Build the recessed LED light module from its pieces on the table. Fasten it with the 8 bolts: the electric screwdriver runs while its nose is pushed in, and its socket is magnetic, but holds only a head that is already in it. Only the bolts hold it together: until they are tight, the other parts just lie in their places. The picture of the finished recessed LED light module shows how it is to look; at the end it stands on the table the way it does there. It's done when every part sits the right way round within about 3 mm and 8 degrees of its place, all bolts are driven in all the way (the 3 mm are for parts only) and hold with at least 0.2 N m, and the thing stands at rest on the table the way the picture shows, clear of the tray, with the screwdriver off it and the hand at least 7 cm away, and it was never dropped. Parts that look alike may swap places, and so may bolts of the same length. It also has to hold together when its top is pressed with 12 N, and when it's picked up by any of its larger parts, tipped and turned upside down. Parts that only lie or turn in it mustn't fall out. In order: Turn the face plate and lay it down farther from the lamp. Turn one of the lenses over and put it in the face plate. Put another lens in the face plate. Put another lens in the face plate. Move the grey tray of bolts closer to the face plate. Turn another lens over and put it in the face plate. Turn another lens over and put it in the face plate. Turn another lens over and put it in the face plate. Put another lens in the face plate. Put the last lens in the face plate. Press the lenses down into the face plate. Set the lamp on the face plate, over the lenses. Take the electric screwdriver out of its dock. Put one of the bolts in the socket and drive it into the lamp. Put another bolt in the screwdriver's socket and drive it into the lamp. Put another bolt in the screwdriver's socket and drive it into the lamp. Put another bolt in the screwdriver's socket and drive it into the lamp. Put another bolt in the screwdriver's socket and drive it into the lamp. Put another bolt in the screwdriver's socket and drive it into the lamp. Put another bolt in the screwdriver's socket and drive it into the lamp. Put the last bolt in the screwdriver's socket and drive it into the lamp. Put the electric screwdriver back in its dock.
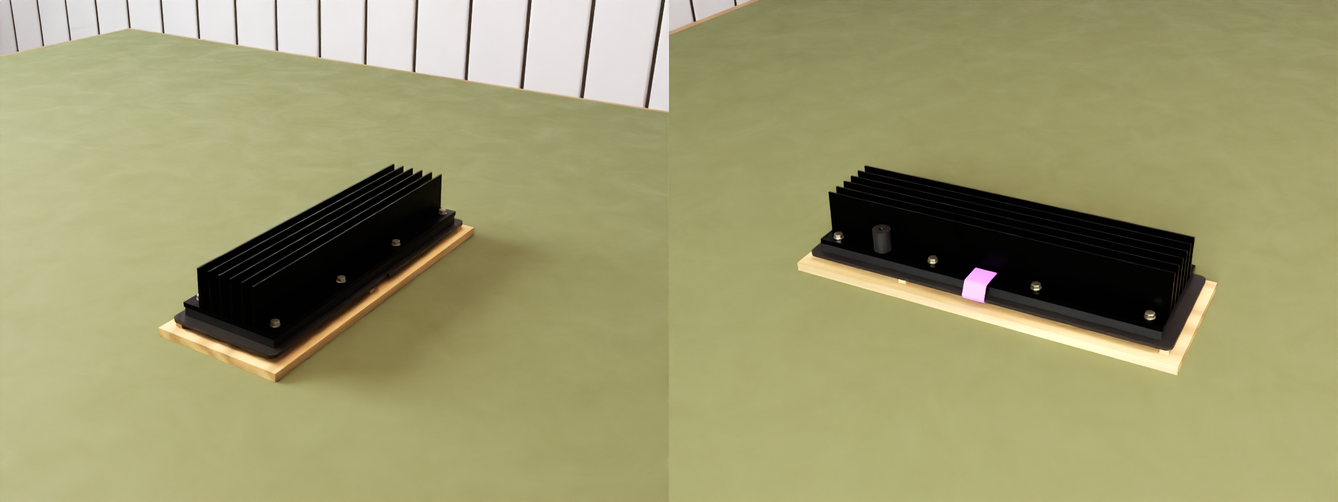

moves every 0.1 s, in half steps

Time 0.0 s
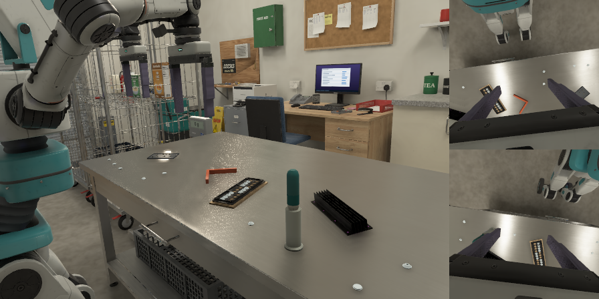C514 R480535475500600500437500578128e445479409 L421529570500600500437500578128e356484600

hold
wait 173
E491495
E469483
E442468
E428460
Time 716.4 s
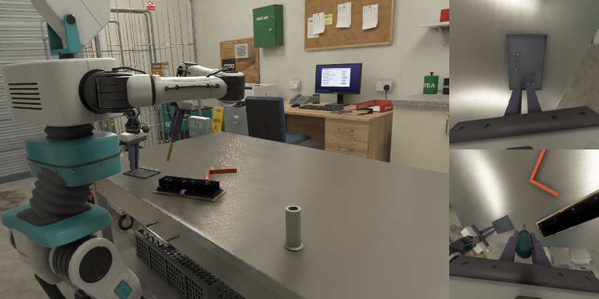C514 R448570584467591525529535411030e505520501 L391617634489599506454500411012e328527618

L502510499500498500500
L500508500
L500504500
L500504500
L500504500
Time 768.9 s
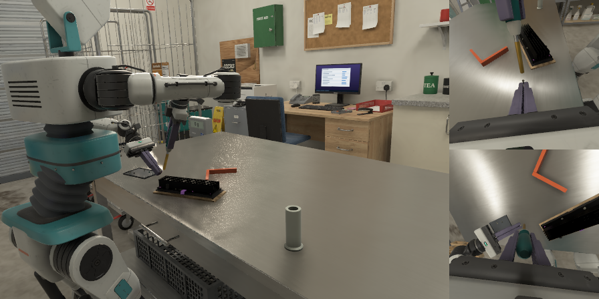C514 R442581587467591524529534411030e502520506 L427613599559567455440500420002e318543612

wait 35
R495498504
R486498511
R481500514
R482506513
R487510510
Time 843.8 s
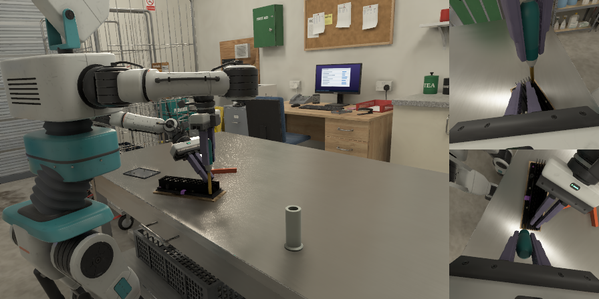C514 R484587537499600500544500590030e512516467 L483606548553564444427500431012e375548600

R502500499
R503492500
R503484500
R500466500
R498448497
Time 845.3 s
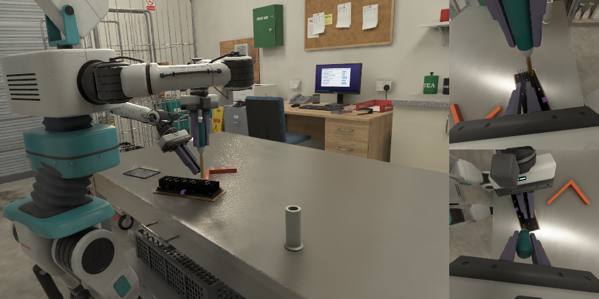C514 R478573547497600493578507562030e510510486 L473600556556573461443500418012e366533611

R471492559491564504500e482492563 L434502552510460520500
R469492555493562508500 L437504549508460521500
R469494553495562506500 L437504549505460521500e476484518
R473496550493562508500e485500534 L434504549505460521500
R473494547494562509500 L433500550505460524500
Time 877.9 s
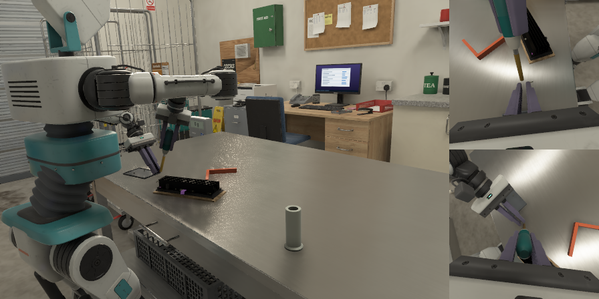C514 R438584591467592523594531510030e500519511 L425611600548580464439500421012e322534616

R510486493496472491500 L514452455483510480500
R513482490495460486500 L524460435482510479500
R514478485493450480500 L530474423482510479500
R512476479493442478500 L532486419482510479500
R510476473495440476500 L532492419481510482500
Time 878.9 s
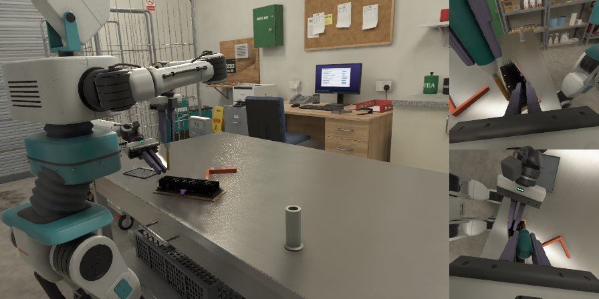C514 R443574578495600499554503584030e493507520 L438601566561548437428500431012e324549611

R503492480501478492500 L504498489
R502494489501486494500 L500500497
hold
hold
hold
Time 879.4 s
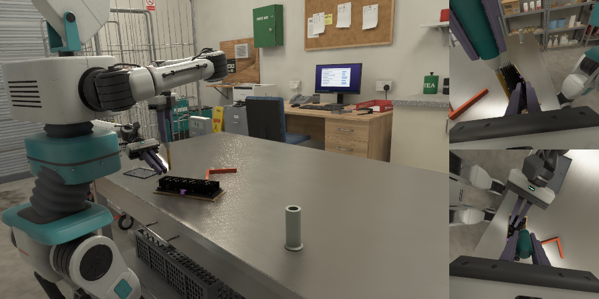C514 R443573575500600500544500590030e493505519 L438601565561547436427500431012e325550611

hold
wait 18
R500500500
R497508500 L500506500
R494518502 L500512500
R492528503 L500518500
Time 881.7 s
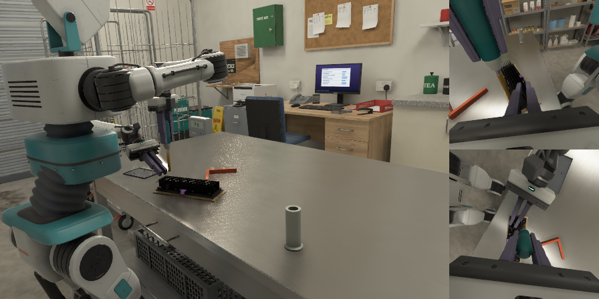C514 R443575575500600500544500590030e493506520 L438602565561547436427500431012e325550610

R495534504 L500522500e504504499
R497530502 L500518500
R497522500 L501510502
R498512497 L500508500
R498506497 L500508500501500502500
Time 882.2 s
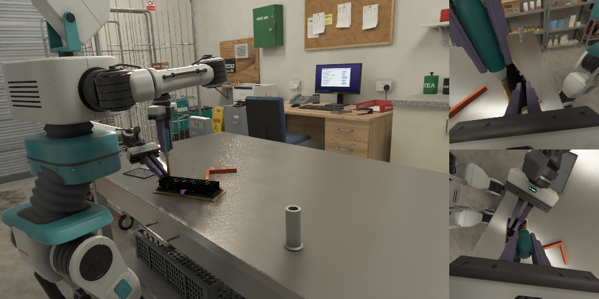C514 R442583575500600500544500590030e493510521 L439605565561546436427500431012e326551610

hold
R498502501
R499500498 L497508500
R500500497
R504500499
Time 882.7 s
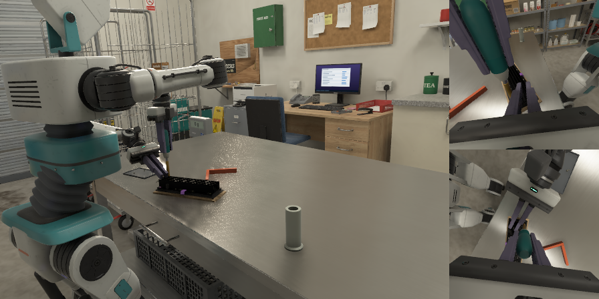C514 R441583575500600500544500590030e493510520 L439605565561546436427500431012e326551610

R504500502
R501500504
R495498504
R496498498
R501498494
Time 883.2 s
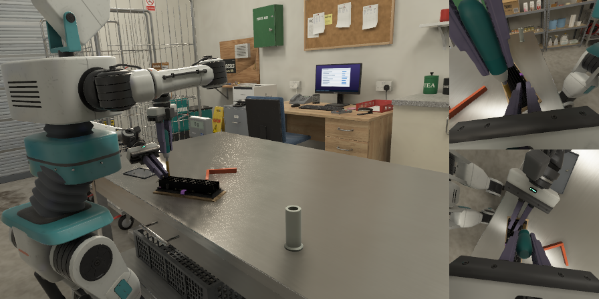C514 R441584575500600500544500590030e493511521 L439605565561546436427500431012e326551610

R505500496
R506500501
R502500503
R499500506
R495500504
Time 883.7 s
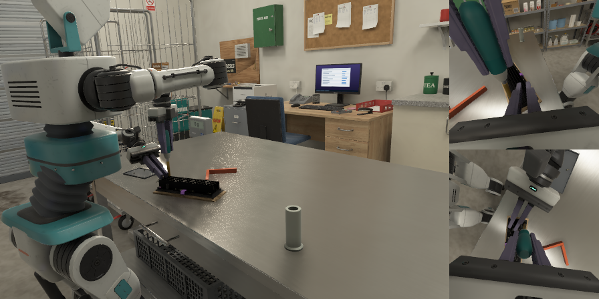C514 R442584575500600500544500590030e493511520 L439605565561546436427500431012e326551610

R495500496
R499500496
R503500500
R501502502
R501502502
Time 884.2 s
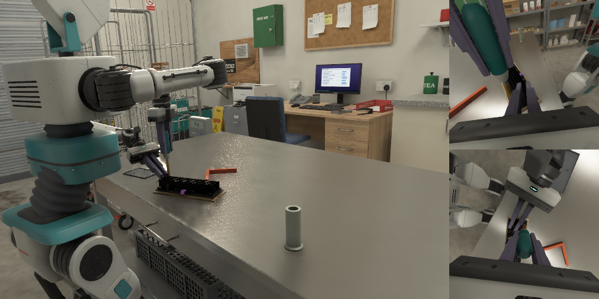C514 R441584575500600500544500590030e493511520 L439605565561546436427500431012e326551610

hold
R500500500
hold
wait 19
R500500500
R500504500
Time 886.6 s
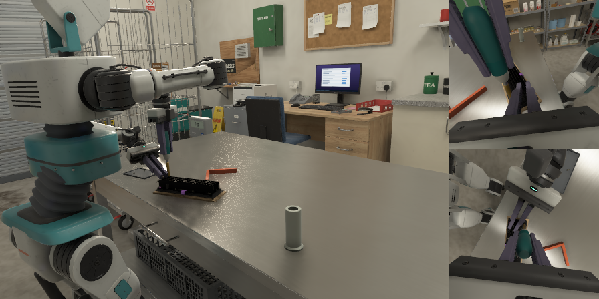C514 R442585575500600500544500590030e493511520 L439605565561546436427500431012e326551610

R502506499
R502506499
R500504500
R500506500
R500510500
R501510502
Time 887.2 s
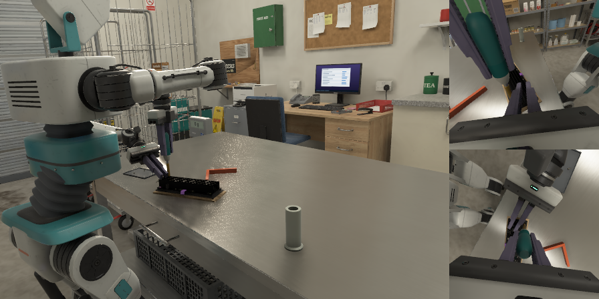C514 R442586575500600500544500590030e493512520 L439605565561546436427500431012e326551610

R500510500
R500510500
R500510500
hold
hold
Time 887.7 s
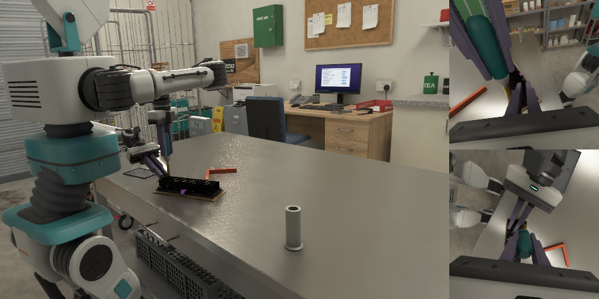C514 R442587575500600500544500590030e493512521 L439605565561546436427501431012e326551610

hold
hold
hold
hold
hold
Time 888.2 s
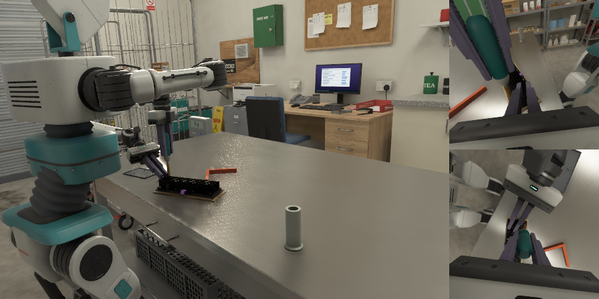C514 R442587575500600500544500590030e493512521 L439605565561546436427501431012e326551610

hold
hold
hold
hold
hold
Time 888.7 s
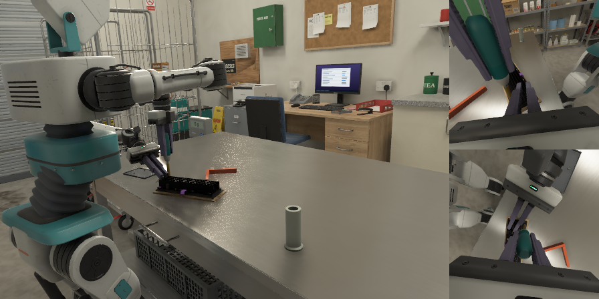C514 R442587575500600500544500590030e493512521 L439605565561546436427500431012e326551610

hold
hold
hold
hold
hold
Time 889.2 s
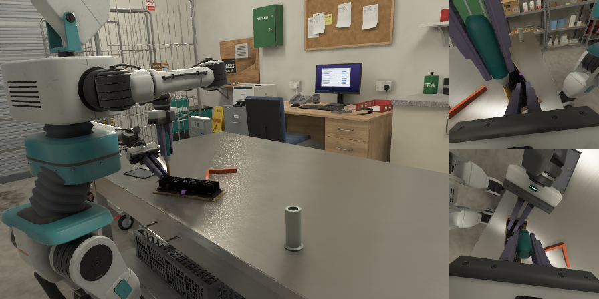C514 R442587575500600500544500590030e493512521 L439605565561546436427500431012e326551610

hold
hold
hold
hold
hold
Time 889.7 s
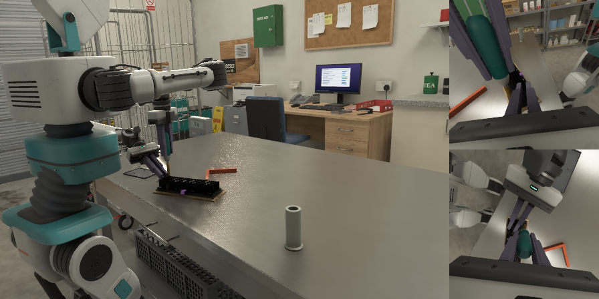C514 R442587575500600500544500590030e493512521 L439605565561546436427500431012e326551610

hold
hold
hold
hold
R500510497
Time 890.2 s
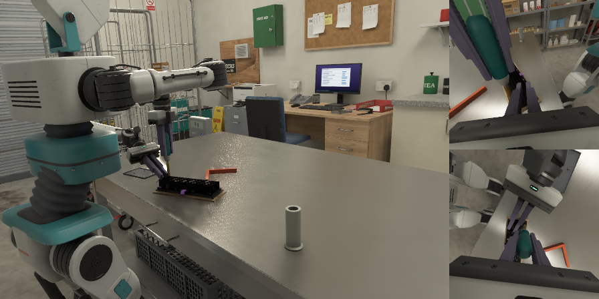C514 R441587575500600501544500590030e493512520 L439605565561546436427500431012e326551610

R502508499
hold
hold
hold
hold
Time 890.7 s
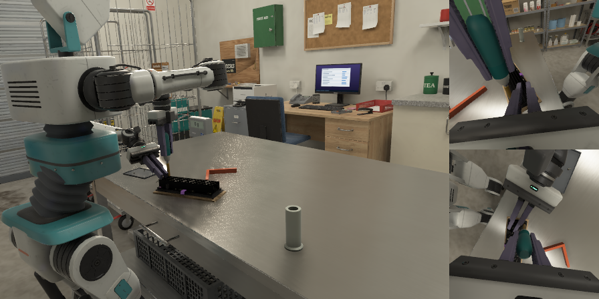C514 R441587575500600500544500590030e493512520 L439605565561546436427500431012e326551610

hold
hold
R502510499
hold
R502510499
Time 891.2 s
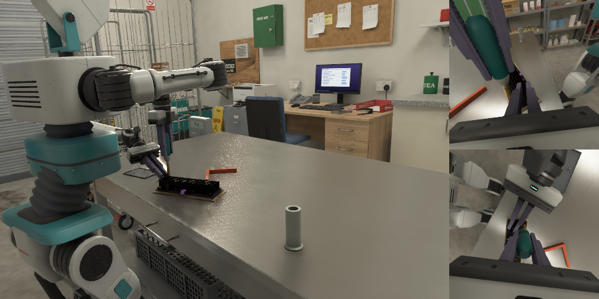C514 R442587575500600500544500590030e493512521 L439605565561546436427500431012e326551610

hold
hold
hold
hold
hold
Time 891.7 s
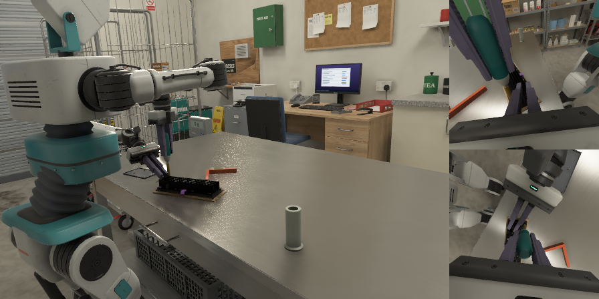C514 R441587575500600500544500590030e493512521 L439605565561546436427500431012e326551610

hold
hold
hold
hold
R502510499
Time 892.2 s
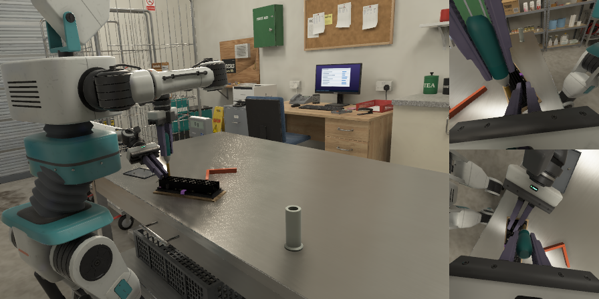C514 R441587575500600500544500590030e493512521 L439605565561546436427500431012e326551610

hold
hold
hold
hold
hold
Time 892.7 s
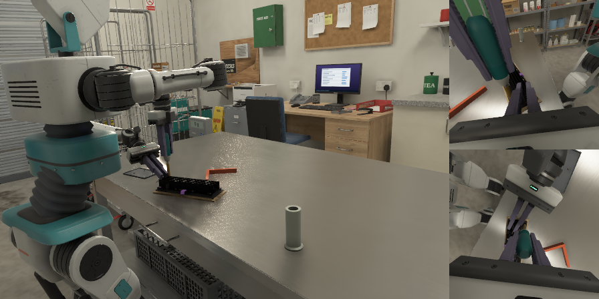C514 R442587575500600500544500590030e493512521 L439605565561546436427500431012e326551610

hold
hold
hold
hold
hold
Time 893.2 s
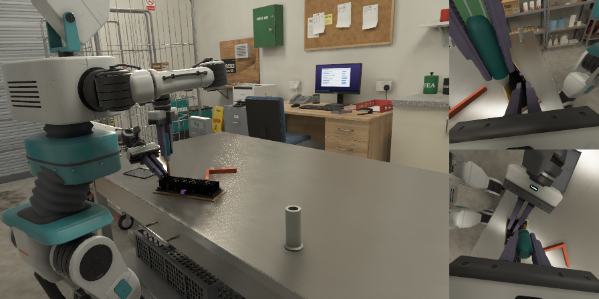C514 R442587575500600500544500590030e493512521 L439605565561546436427500431012e326551610

hold
hold
hold
hold
hold
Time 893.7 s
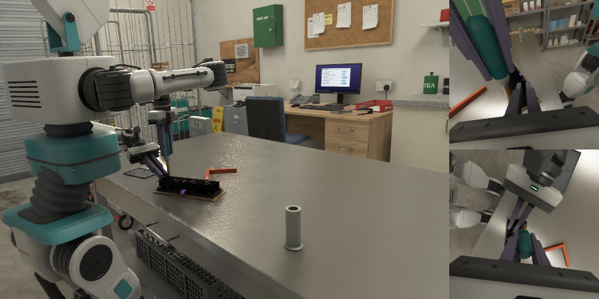C514 R442587575500600500544500590031e493512520 L439605565561546436427500431012e326551610

R502512499
hold
hold
hold
hold
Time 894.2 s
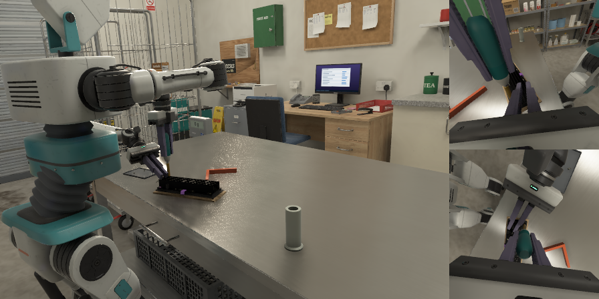C514 R442587575500600500544500590031e493512521 L439605565561546436427501431012e326551610

hold
hold
hold
hold
hold
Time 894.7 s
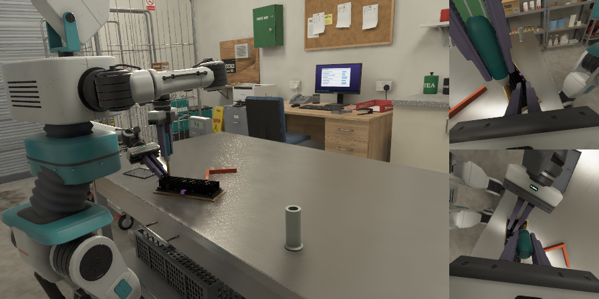C514 R442587575500600500544500590031e493512521 L439605565561546436427501431012e326551610

hold
hold
hold
hold
hold
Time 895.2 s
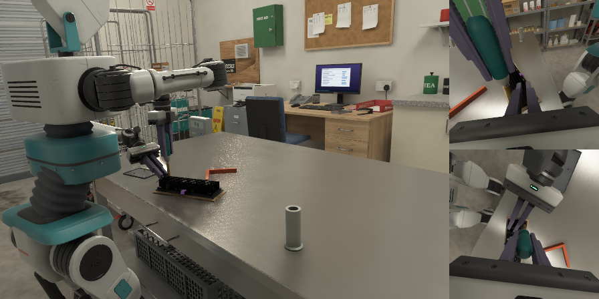C514 R442587575500600500544500590031e493512521 L439605565561546436427501431012e326551610

hold
hold
hold
hold
hold
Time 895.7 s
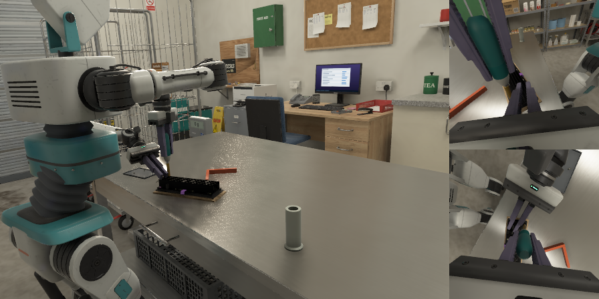C514 R442587575500600500544500590031e493513520 L439605565561546436427500431012e326551610

hold
hold
hold
hold
hold
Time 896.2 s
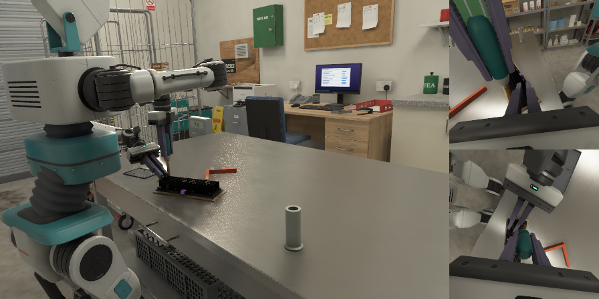C514 R442587575500600501544499590031e493512520 L439605565561546436427500431012e326551610

R500510500
hold
hold
hold
hold
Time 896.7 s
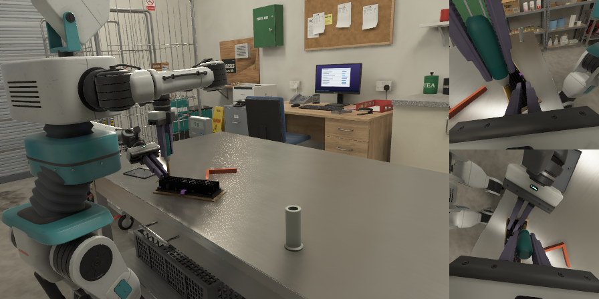C514 R442587575500600500544500590031e493513521 L439605565561546436427500431012e326551610

hold
hold
hold
R502510499
hold
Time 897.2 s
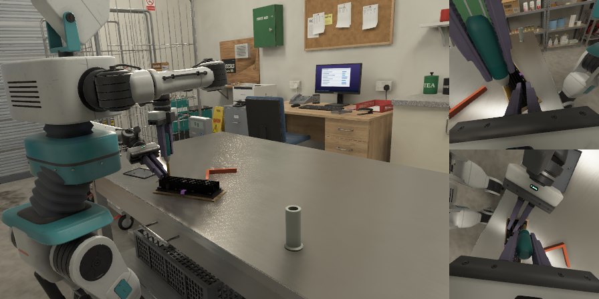C514 R442587575500600500544500590031e493513521 L439605565561546436427500431012e326551610

hold
hold
hold
hold
R500508500
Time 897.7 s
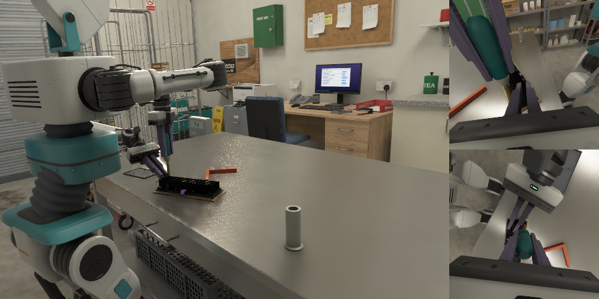C514 R442587575500600500544500590031e493513521 L439605565561546436427500431012e326551610

hold
hold
hold
hold
hold
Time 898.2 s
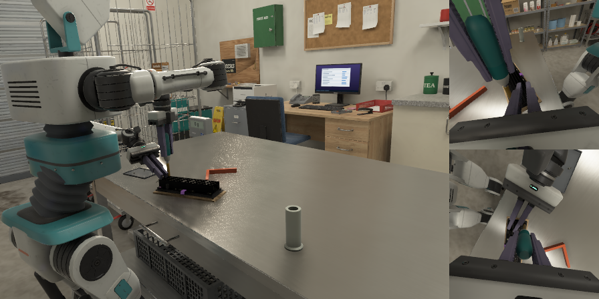C514 R442587575500600500544500590031e493513521 L439605565561546436427500431012e326551610

hold
hold
hold
hold
hold
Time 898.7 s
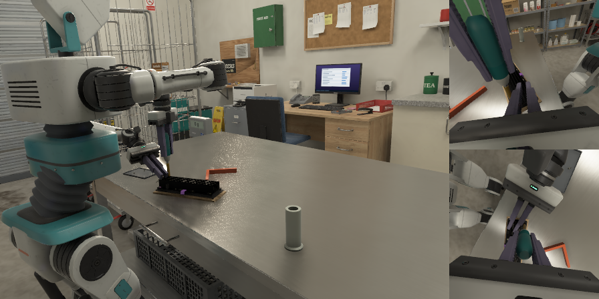C514 R442587575500600500544500590031e493513521 L439605565561546436427500431012e326551610

hold
hold
hold
hold
hold
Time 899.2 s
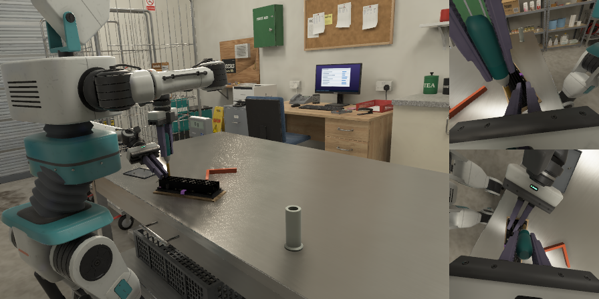C514 R442587575500600500544500590031e493513521 L439605565561546436427500431012e326551610

hold
hold
hold
hold
hold
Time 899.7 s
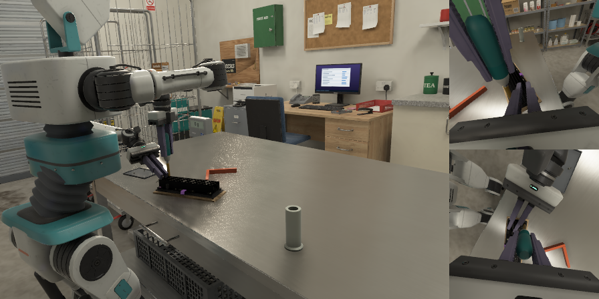C514 R442587575500600500544500590031e493513521 L439605565561546436427500431012e326551610

hold
hold
hold
hold
hold
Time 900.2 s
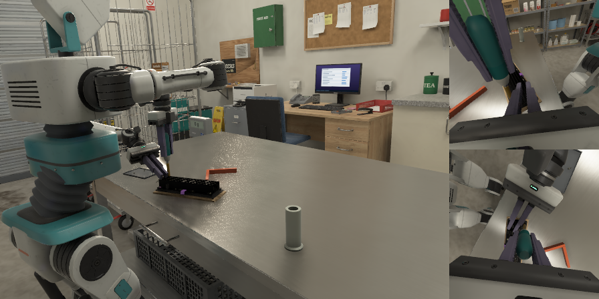C514 R442587575500600500544500590031e493513521 L439605565561546436427500431012e326551610

hold
hold
hold
hold
hold
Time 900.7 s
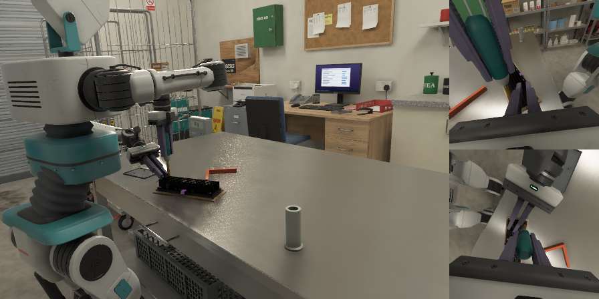C514 R442587575500600500544500590031e493513521 L439605565561546436427500431012e326551610

hold
hold
hold
hold
hold
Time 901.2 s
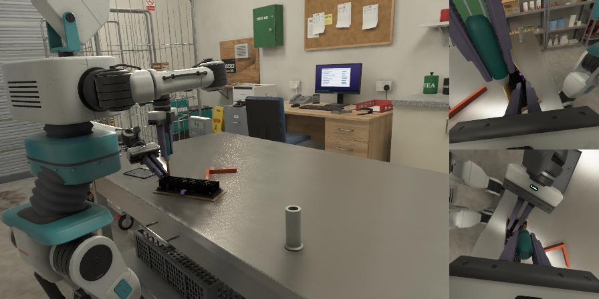C514 R442587575500600500544500590031e493513521 L439605565561546436427500431012e326551610

hold
hold
hold
hold
hold
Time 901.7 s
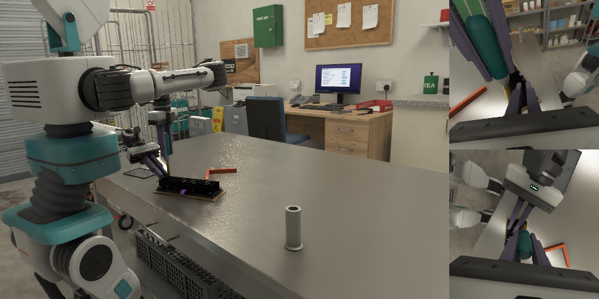C514 R441587575500600500544500590031e493513521 L439605565561546436427500431012e326551610

hold
hold
hold
hold
hold
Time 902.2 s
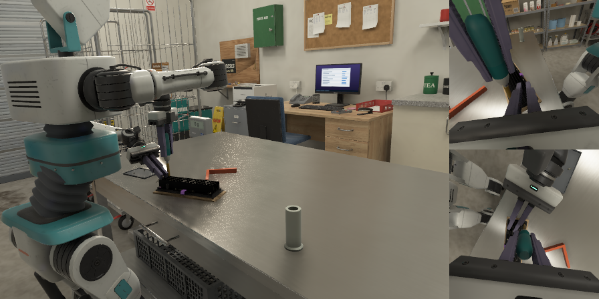C514 R441587575500600500544500590031e493513521 L439605565561546436427500431012e326551610

hold
hold
R502508499
hold
hold
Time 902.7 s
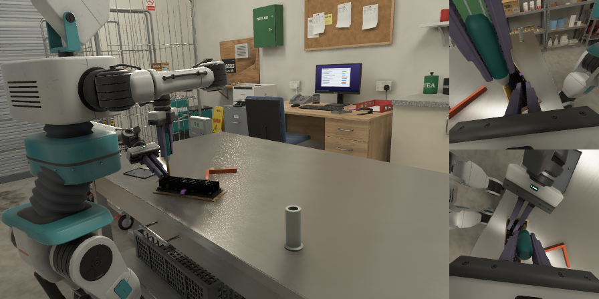C514 R442587575500600500544500590031e493513521 L439605565561546436427500431012e326551610

hold
hold
hold
hold
hold
